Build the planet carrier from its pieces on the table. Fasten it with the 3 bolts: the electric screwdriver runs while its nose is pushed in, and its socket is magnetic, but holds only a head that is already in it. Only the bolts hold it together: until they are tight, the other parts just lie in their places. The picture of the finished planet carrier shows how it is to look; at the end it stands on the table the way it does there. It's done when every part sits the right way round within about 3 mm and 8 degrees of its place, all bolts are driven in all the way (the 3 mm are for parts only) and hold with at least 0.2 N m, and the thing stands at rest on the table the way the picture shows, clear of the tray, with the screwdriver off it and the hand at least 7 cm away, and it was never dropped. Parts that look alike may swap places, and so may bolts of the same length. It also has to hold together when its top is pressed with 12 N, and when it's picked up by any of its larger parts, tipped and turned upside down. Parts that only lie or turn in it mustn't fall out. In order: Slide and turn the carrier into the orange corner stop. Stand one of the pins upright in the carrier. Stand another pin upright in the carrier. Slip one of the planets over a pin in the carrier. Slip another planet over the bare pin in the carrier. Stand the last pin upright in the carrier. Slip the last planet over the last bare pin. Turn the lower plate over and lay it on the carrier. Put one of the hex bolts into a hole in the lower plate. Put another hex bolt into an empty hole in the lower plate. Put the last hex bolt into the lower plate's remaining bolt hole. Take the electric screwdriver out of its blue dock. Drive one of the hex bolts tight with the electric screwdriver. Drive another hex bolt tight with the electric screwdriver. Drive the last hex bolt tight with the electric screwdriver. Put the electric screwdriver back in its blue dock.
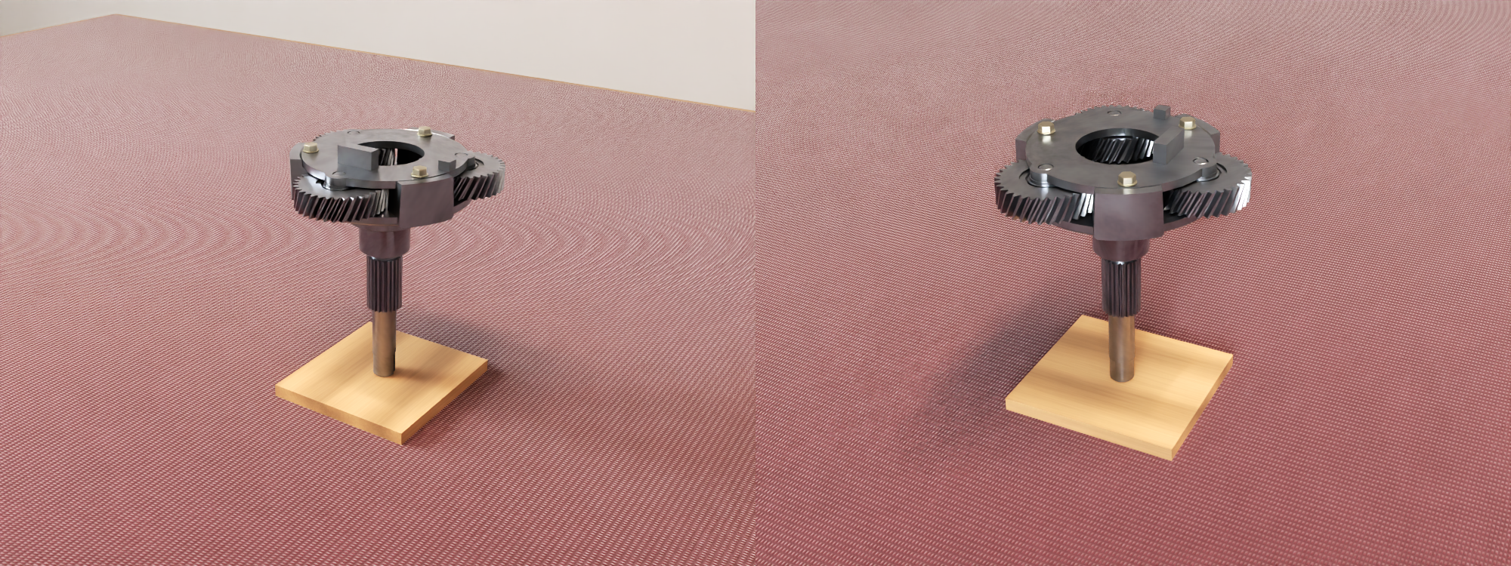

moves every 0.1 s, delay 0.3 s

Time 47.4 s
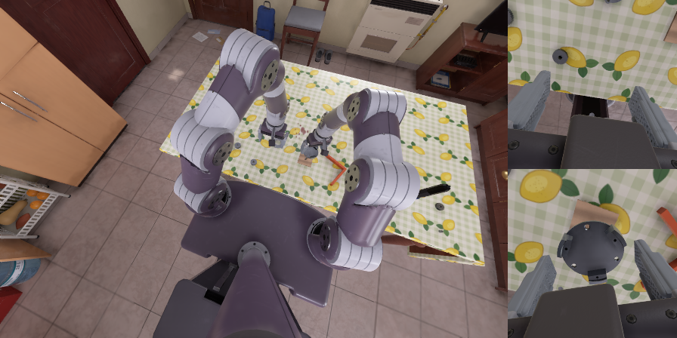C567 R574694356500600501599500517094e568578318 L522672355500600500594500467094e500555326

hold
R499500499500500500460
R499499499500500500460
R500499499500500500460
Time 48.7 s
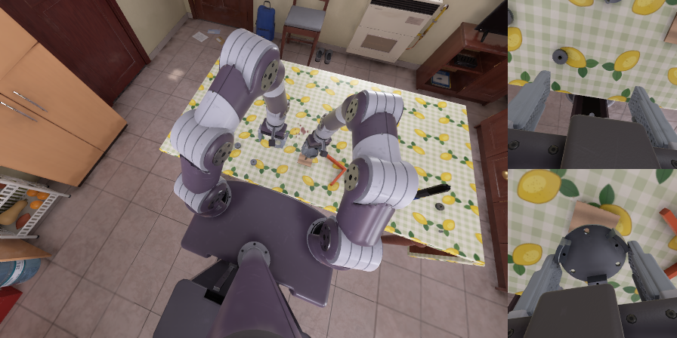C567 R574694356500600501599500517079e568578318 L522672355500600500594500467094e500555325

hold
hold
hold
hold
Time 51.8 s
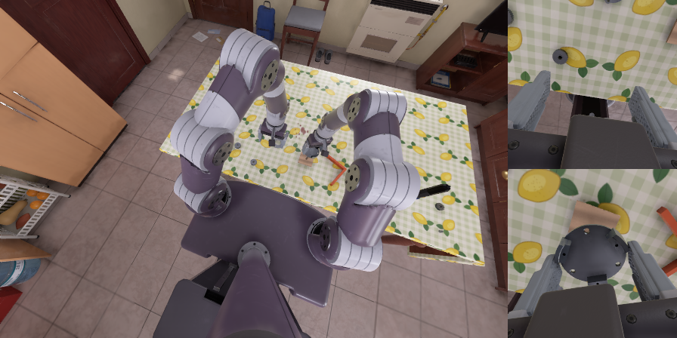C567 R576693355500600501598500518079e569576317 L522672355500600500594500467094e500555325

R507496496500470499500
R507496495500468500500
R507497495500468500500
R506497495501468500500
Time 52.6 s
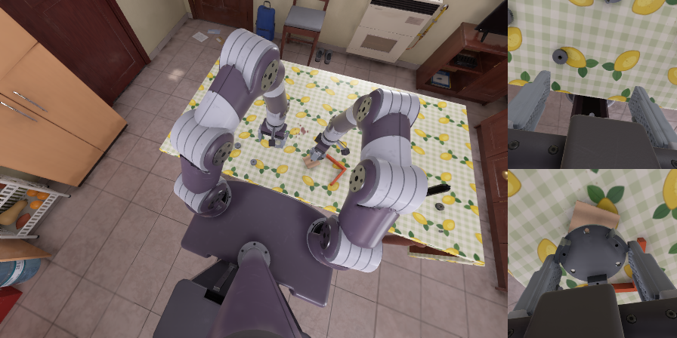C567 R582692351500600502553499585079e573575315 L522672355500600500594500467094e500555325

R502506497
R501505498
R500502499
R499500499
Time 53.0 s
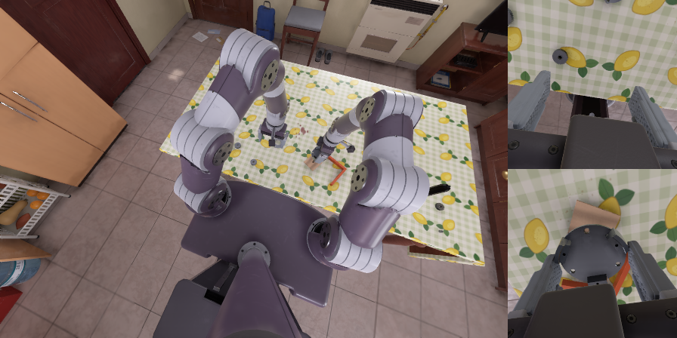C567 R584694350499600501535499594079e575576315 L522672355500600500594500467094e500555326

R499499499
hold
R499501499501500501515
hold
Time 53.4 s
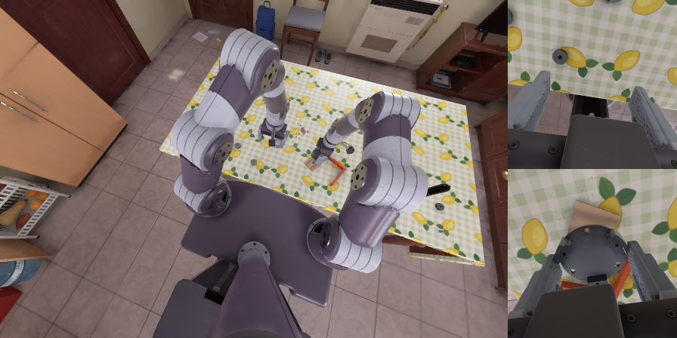C567 R584696350500600501535499594079e575577316 L522672355500600500594500467094e500555326

hold
R500499499
hold
hold
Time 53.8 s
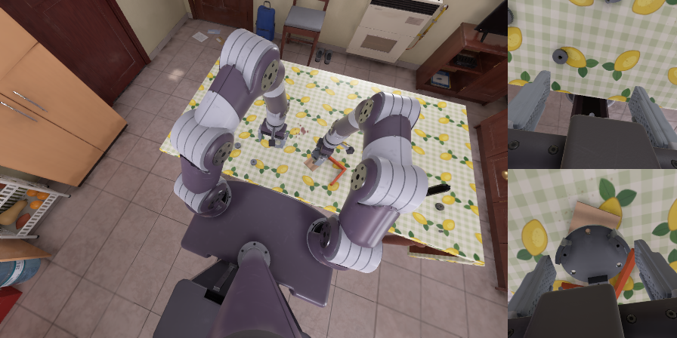C567 R584696350499600502535499594094e575578316 L522672355500600500594500467094e500555326

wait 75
R500496499
R500491499
R502486497500502499500
R504482495499505499492
R511480491499512500500
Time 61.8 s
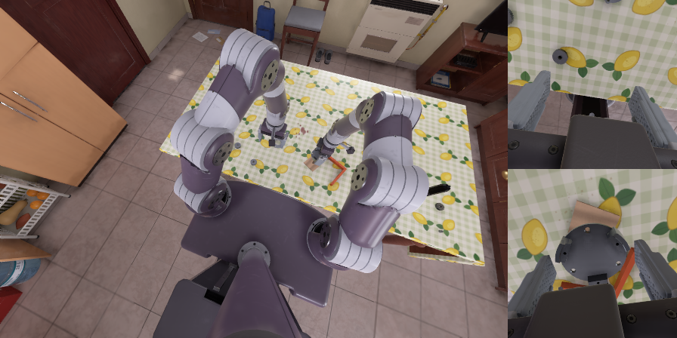C567 R584694350499600502535499594094e575576315 L522672355500600500594500467094e500555326

R518480485500519500491
R524483481500526500500
R528487478499531500493
R528495477499532500500
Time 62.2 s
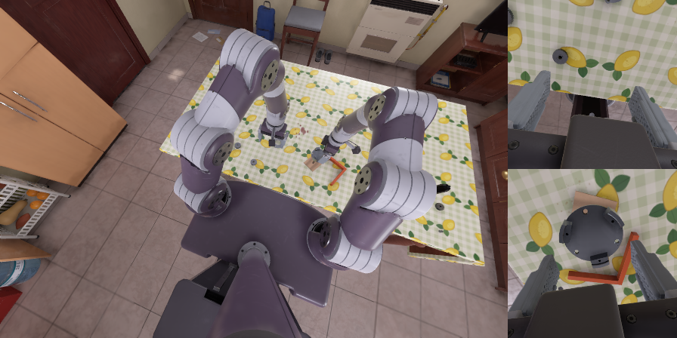C567 R589686346500600502551499586079e577569310 L522672355500600500594500467094e500555326

R528502478499533499494
R527508479500533499500
R525511480500533500494
R523513481500533500500
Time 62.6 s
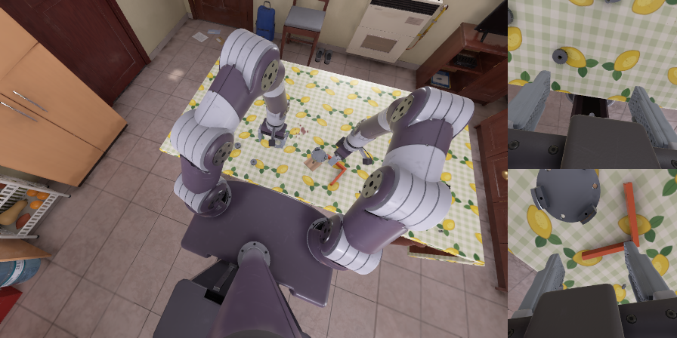C567 R602684338500600501585499553066e585566305 L522672355500600500594500467094e500555326

R522515482499533499496
R521516482499533499500
R521516482500532499500
R521515482500532499500
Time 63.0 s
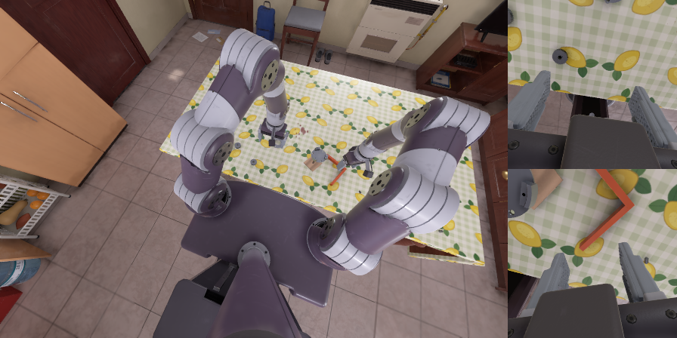C567 R612690330500600501600500506056e593570302 L522672355500600500594500467094e500555326

R521515482500533500500
R521515482500533500500
R522516482500532499500
R523517482500532499500
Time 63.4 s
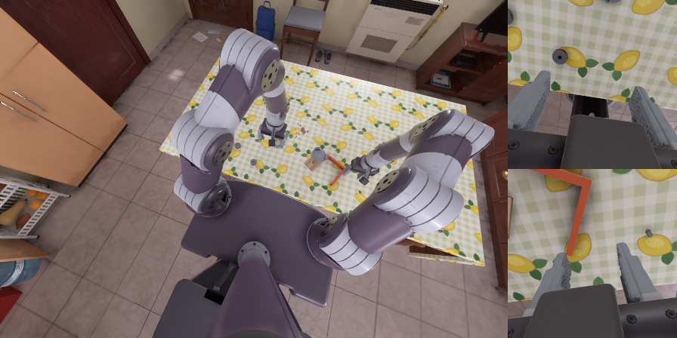C567 R622697322500600501591500458056e601576299 L522672355500600500594500467094e500555326

R523517481500533499500
R525517480500532499500
R526518479500531499500
R523518481500527499500
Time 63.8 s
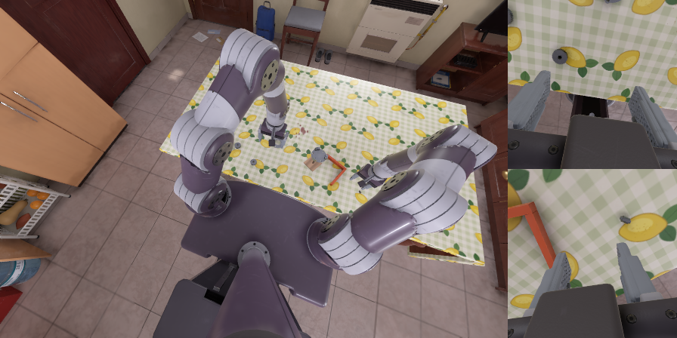C567 R632705314501600501559500419056e609583295 L522672355500600500594500467094e500555326

R518518484500521499500
R512516490500513499500
R505512495500505499500
R501506498
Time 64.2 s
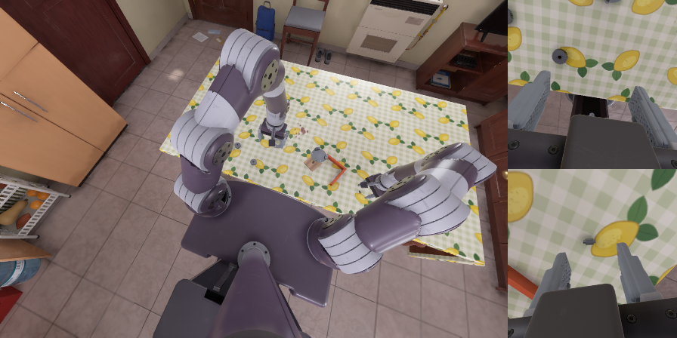C567 R642714307501600500523500403056e617592290 L522672355500600500594500467094e499555326

R499502499
R499499500500500500500
hold
hold
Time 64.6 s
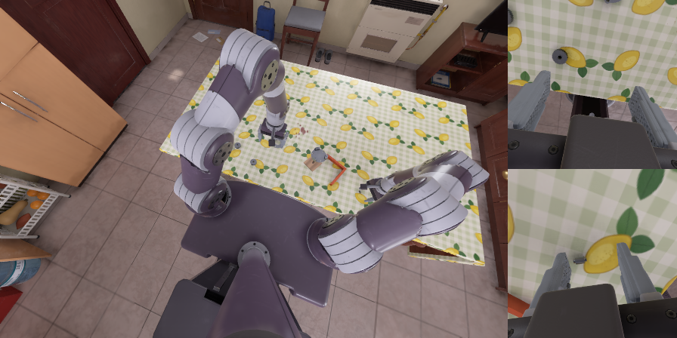C567 R644717305501600500518500402056e618596289 L522672355500600500594500467094e499555326

hold
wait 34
R499499500500497500500
R499499501500493500500
R498499502500486499500
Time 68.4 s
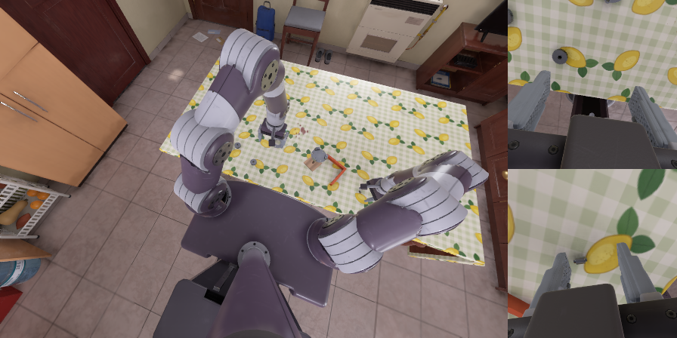C567 R644717305501600500518500402056e618596289 L522672355500600500594500467094e499555326

R497499502500478499500
R497499502500472500500
R497498502500468500500
R498498503500466500500
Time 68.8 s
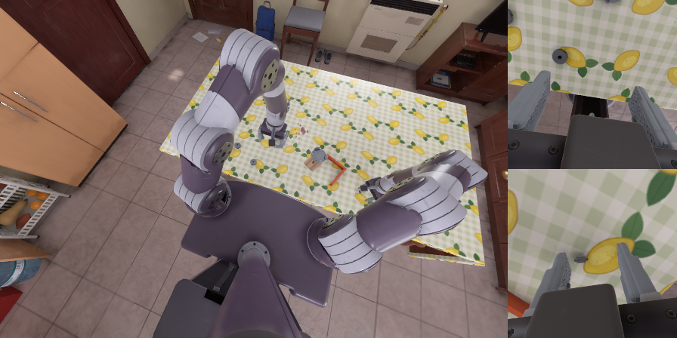C567 R643717306502600500538500407056e618596290 L522672355500600500594500467094e499555326

R498499503500467500493
R497499503500467500500
R497499503500467500482
R497499503500467500500
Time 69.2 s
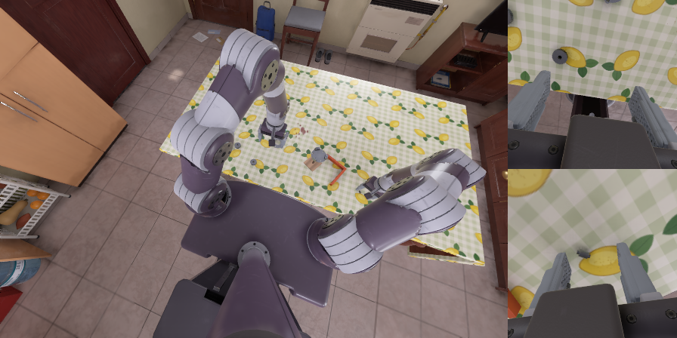C567 R643717308501600501577499436049e617596291 L522672355500600500594500467094e499555326

R497499504500467500490
R496499504500468500500
R496499505500471500500
R496499505500478500500
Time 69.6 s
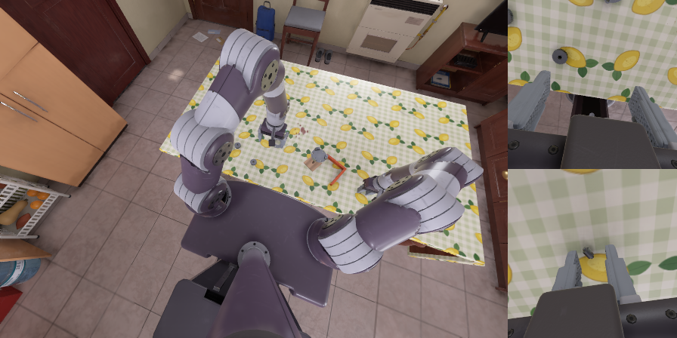C567 R642717309501600501598499482021e617596292 L522672355500600500594500467094e499555326

R496499505500486500500
R496499503
R498499501501498500500
hold
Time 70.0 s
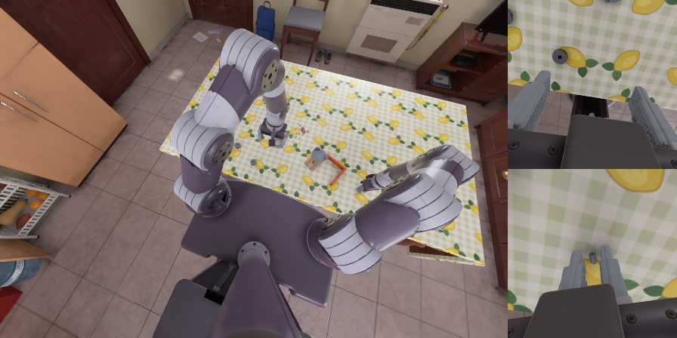C567 R641717312500600501599499516021e616596294 L522672355500600500594500467094e499555326

hold
hold
hold
hold
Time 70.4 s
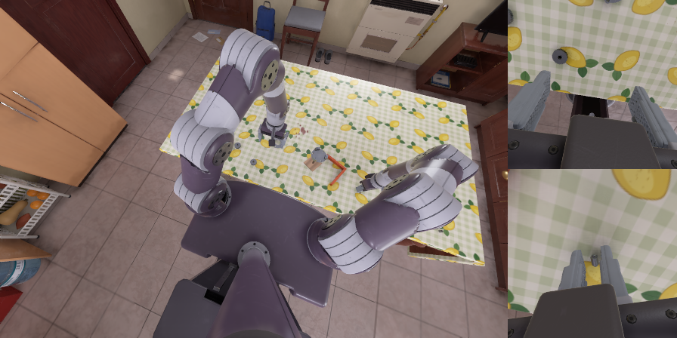C567 R640718312500600501599499517021e616596294 L522672355500600500594500467094e499555326

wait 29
R499500499
R499502499
R499504500
R499504500500501499500
R499503500
R499503500
R499503499
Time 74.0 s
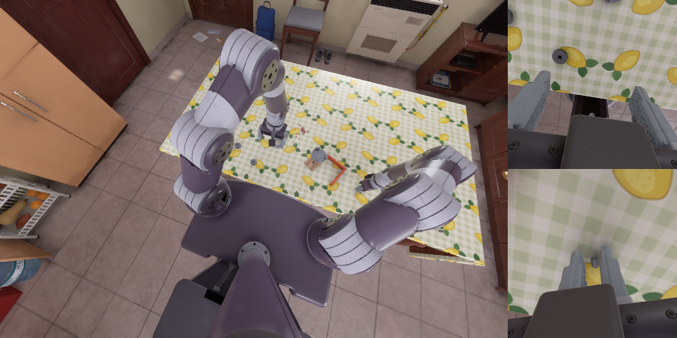C567 R640719312500600501599499517021e616598294 L522672355500600500594500467094e499555326

R499503499
R499503500
R499503500500500500500
R499499500
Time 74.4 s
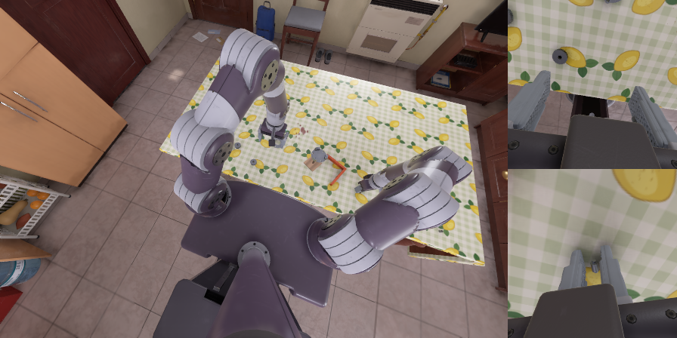C567 R640721312501600501599499516021e616600294 L522672355500600500594500467094e500555326

hold
hold
hold
hold
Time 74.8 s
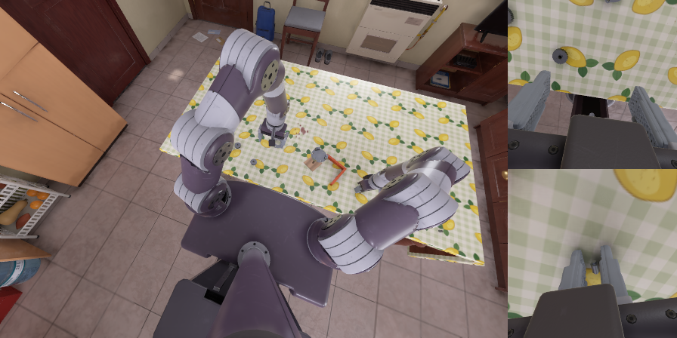C567 R640721312501600501599499516021e616600294 L522672355500600500594500467094e500555326

hold
R499499500500500500479
hold
hold
R499499499
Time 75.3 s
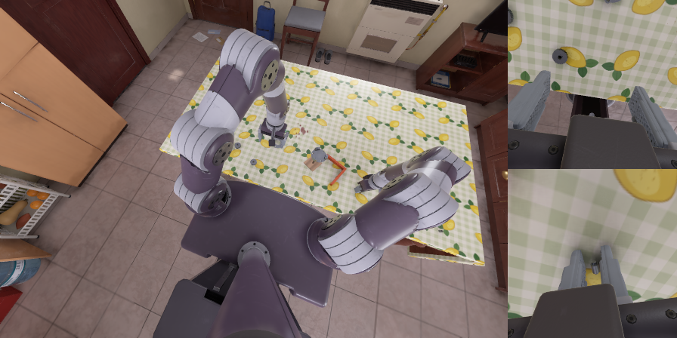C567 R640721312501600501599499516021e616600294 L522672355500600500594500467094e500555326

hold
R499497499
R499494500
R499492500
R499490499
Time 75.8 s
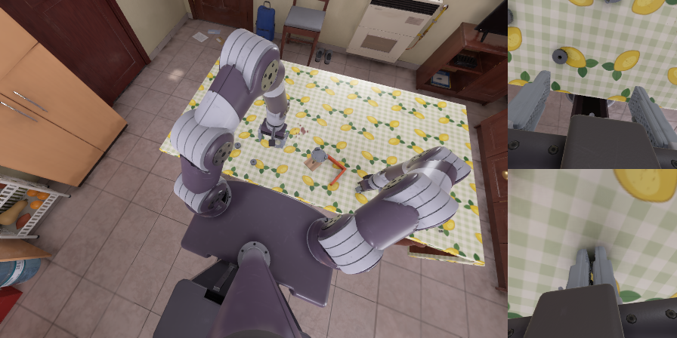C567 R640721312501600501599499516008e616600294 L522672355500600500594500467094e499555326

R499488499
R499489499
R498494499
hold
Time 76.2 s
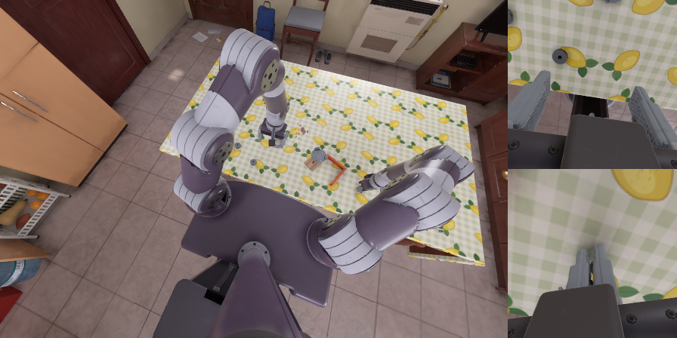C567 R640718312501600501599499516008e615596294 L522672355500600500594500467094e499555326

R499499500
hold
hold
hold
